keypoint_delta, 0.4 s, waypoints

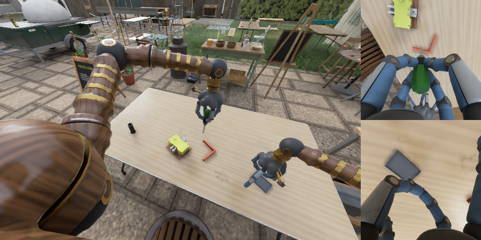R 472 738 282, 0 100 2, -56 -2 83, 0, tips 0 -7 163, 136 0 165, 0 7 163, -136 0 166. L 153 506 514, -1 100 -2, -11 2 99, 25, tips 0 22 178, 22 0 179, 0 -23 178, -22 0 178. Base. Head 23 46. Camera 1636, 0 72 69, 100 0 0

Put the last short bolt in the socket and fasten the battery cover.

R481471508455497532462489535t500502499i500500500m500499499r496500496 L500499500502499485498500514t502474483i461501473m499539472r538500474 B500500500 E499500
